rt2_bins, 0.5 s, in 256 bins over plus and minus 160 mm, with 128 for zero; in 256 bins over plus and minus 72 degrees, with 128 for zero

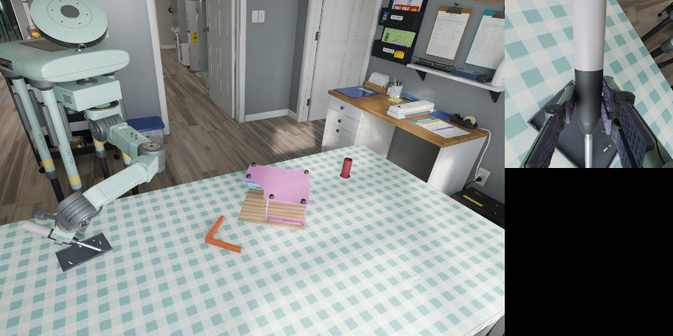R 542 -405 80, -66 -1 -75, -42 84 35, 30. Base. Camera 1407 -671 777, -46 72 -52, 83 56 3

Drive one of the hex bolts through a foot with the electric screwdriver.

0 136 132 124 142 135 127 255 128 128 128
